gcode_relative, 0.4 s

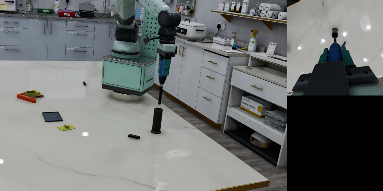R 405 328 285, -1 0 -100, 79 62 0, 37. Camera 1778 732 598, -90 -32 -29, -36 93 10

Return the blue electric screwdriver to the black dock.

G91 G1 X-1.4 Y-0.6 Z-55.7 A-0.3 B-0.2 C0.4 S0.3
